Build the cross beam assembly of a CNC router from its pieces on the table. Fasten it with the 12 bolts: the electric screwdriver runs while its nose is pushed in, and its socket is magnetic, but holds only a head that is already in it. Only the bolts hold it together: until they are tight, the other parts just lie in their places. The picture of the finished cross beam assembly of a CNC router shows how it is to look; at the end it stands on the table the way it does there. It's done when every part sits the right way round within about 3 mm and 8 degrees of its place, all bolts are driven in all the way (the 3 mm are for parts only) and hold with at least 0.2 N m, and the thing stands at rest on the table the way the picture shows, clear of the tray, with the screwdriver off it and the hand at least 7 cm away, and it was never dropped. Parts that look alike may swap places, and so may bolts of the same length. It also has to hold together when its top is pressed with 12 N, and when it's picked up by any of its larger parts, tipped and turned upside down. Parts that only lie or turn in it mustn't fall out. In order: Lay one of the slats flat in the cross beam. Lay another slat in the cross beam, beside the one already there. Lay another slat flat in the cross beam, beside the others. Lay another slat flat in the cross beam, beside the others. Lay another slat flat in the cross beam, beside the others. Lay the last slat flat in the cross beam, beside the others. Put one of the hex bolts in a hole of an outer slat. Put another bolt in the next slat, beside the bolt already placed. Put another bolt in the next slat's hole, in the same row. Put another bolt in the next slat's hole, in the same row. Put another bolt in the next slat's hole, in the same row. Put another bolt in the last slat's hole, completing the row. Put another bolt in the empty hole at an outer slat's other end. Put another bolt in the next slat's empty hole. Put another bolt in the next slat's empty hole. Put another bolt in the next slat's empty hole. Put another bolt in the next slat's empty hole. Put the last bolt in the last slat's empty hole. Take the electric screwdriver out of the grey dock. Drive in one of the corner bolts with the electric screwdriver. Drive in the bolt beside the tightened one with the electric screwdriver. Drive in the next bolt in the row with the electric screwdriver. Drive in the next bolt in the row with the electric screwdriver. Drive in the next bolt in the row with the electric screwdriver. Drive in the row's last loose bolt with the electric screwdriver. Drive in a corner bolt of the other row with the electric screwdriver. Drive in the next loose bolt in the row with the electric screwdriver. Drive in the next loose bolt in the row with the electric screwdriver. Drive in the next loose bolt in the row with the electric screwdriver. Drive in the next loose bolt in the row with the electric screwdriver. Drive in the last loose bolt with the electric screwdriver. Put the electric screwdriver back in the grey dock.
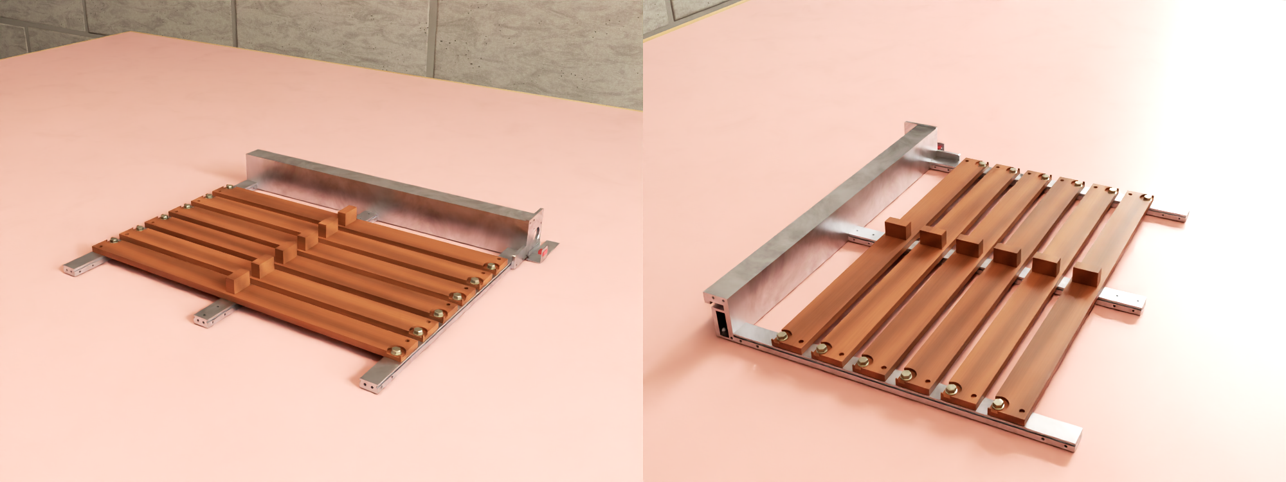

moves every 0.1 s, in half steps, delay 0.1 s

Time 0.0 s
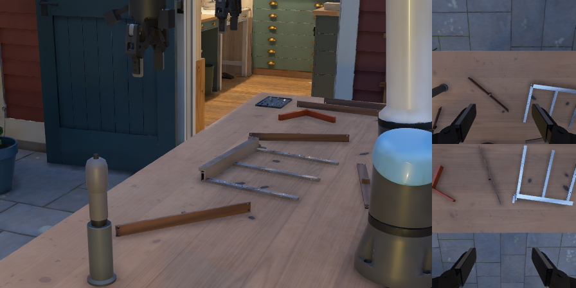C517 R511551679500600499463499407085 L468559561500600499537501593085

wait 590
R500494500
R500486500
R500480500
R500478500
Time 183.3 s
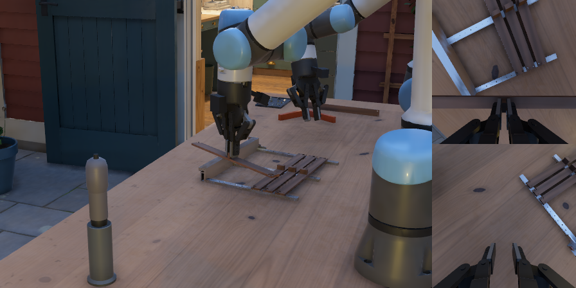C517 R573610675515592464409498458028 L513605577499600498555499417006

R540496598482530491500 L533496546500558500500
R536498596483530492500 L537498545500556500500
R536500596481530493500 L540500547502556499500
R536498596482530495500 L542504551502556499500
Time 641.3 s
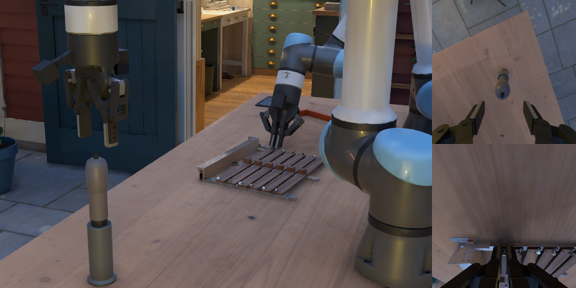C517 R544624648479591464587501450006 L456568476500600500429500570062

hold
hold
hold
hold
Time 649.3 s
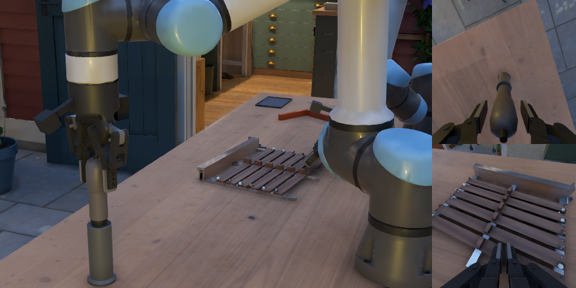C517 R561621607436577506511501599006 L456586475500600500429500570054

L500500500500500500460
L500500500500500500460
L500500500500500500460
L500500500500500500490
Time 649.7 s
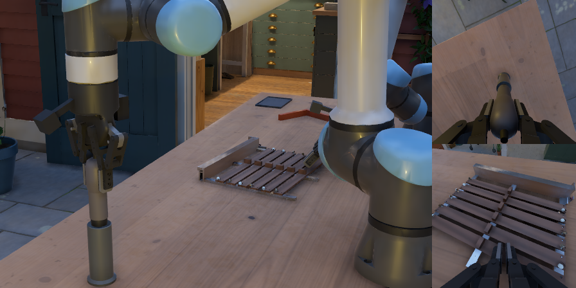C517 R561621607436577506511501599006 L456586475500600500429500570034

L500500500500500500490
L500500500500500500490
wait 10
L500496500
L500488500
L500470500
L500448500
L500424500
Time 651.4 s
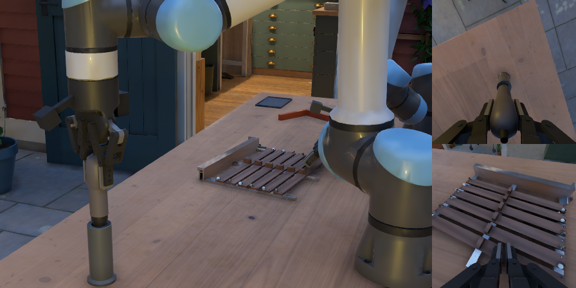C517 R561621607436577506511501599006 L456584475500600500429500570034

L499406503
L501400506
L509406514
L520426533
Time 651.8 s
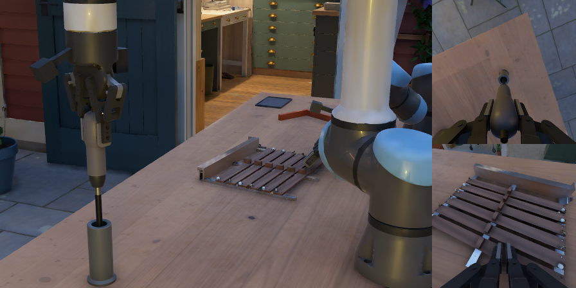C517 R561621607436577506511501599006 L456565476500600500429500570034

L535454561
L545480581
L546494584
L543498577
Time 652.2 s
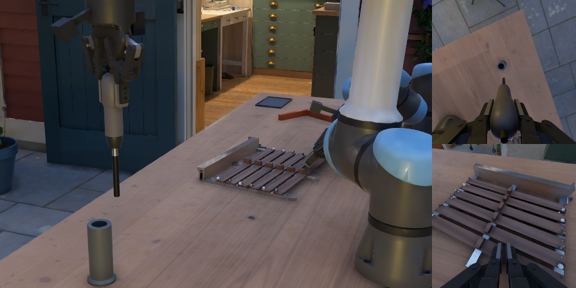C517 R561621607436577506511501599006 L463554487500600499429501570034

L540500567
L535500556
L528498544
L520498533
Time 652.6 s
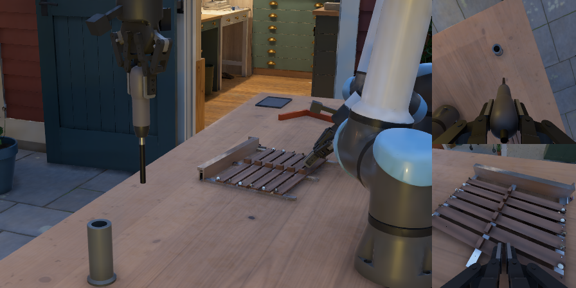C517 R561621607436577506511501599006 L472555503500600499429501570034

L512496521
L506496513
hold
hold
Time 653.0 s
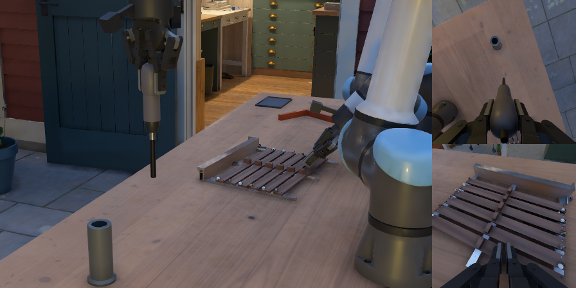C517 R561621607436577506511501599006 L475554507500600499429500570034

hold
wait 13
L503500507500502500500
L508504516500504500500
L517508536500510500500
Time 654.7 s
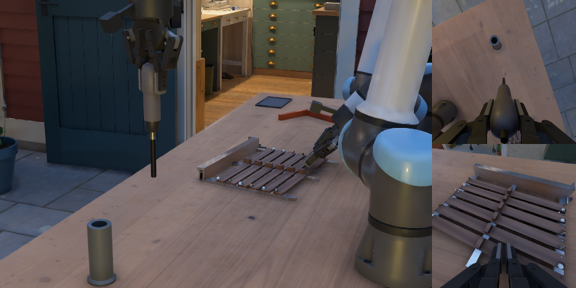C517 R561621607436577506511501599006 L475554508500600500430500571034

L524512555500518500500
L533516575500528500500
L539520588500538500500
L540522594500546500500
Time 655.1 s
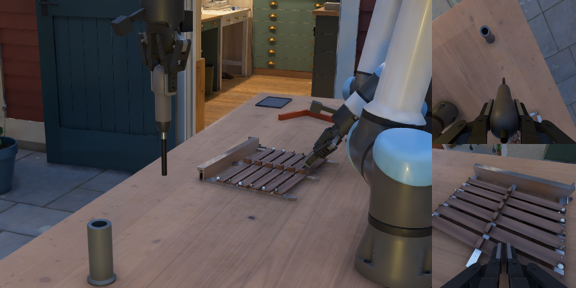C517 R561621607436577506511501599006 L480557519500600499439501580034

L538524595502550499500
L539524597502554499500
L542522598502556499500
L542522598502556499500
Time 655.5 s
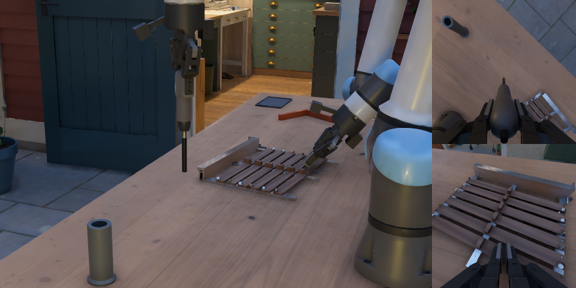C517 R561621607436577506511501599006 L490563542500600498478502597034

L541522596502556499500
L541522596502554499500
L542522598503552501500
L542524595502548499500
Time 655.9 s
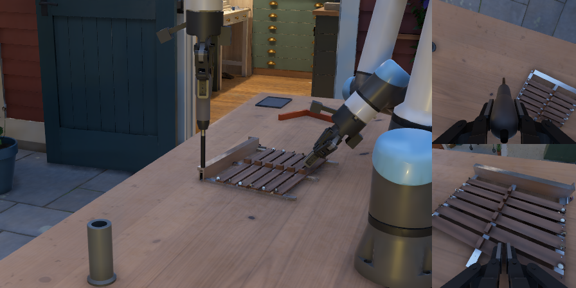C517 R561621607436577506511501599006 L498569563500600498519502598034

L540526590502542499500
L534530581502532499500
L527532567502524499500
L519534546504514498500
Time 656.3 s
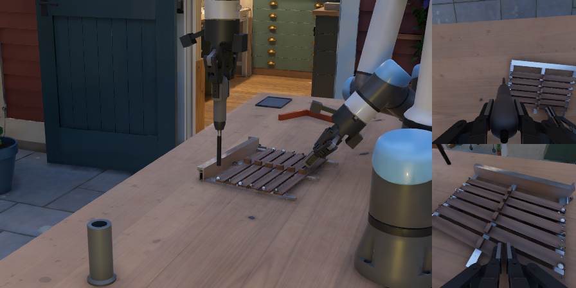C517 R561621607436577506511501599006 L506574580500600498544502590034

L509532524502506499500
L504526509
L501518502
L500510500
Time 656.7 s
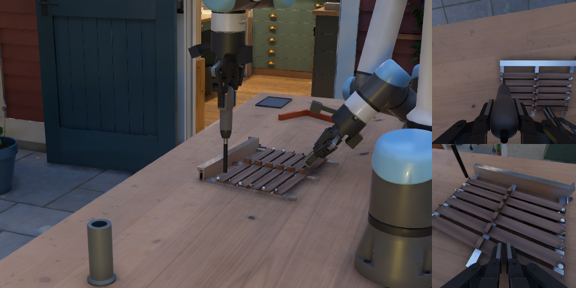C517 R561621607436577506511501599006 L509581586500600499550501587034

hold
hold
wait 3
L500500500
hold
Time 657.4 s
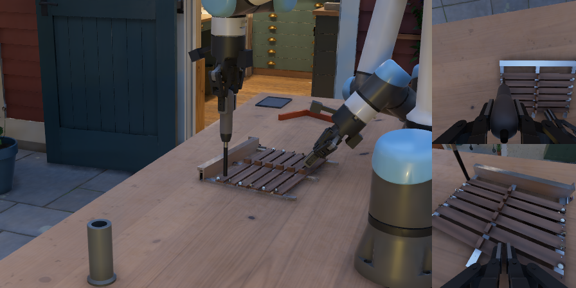C517 R561621607436577506511501599006 L509582586500600499550501587034

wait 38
L498498501
L496500502
L497502504
L499504503
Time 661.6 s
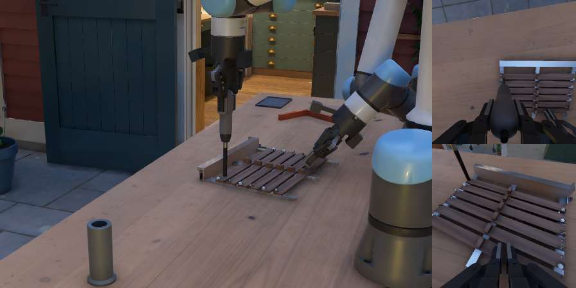C517 R561621607436577506511501599006 L508583587500600499550501587034

L500504500
L499504498
L500504500
hold
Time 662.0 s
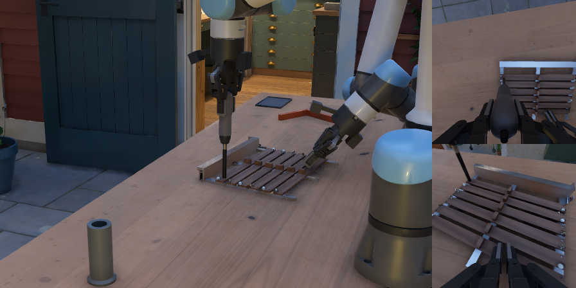C517 R561621607436577506511501599006 L508584587500600499550501587034

L500502500
hold
L499502498
L500498500
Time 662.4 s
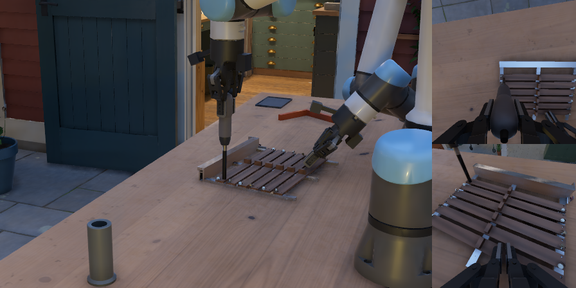C517 R561621607436577506511501599006 L508584587500600499550501587034

hold
hold
hold
hold
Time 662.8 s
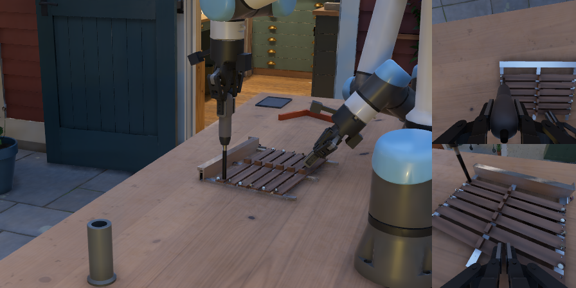C517 R561621607436577506511501599006 L508584587500600499550501587034

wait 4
R500502500 L500496500
R500506500 L502490499
R500508500 L499488498
R500508500 L493488499
R500508500 L489490501
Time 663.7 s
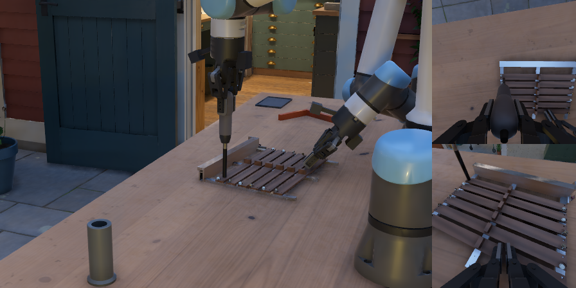C517 R561622607436577506511501599006 L508583587500600499550501587034

R500510500 L487492501
R500512500 L487498501
L489502501
L491504500
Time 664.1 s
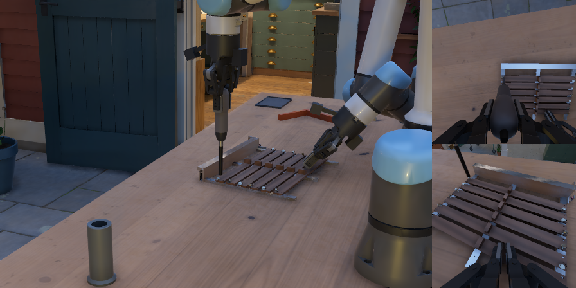C517 R561622607436576507511501599006 L506582587500600499550501587034

L494504501
L498506501
L500504500
L501504502
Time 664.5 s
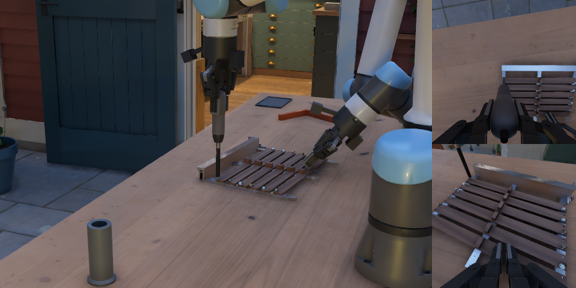C517 R561622607436576507511501599006 L504583587500600499550501587034

L502504504
L503500505
L498498505
L494498501
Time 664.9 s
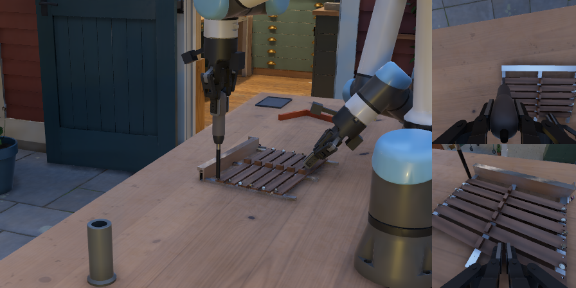C517 R561622607436576507511501599006 L505584587500600498550502587034

L493498494504500500500
L494498492
L498498492
L501498493
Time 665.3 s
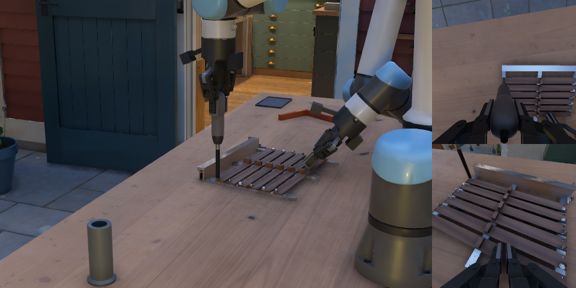C517 R561622607436576507511501599006 L504584587501600499550500587034

L506498493
L507498497
L507498501
L505498506
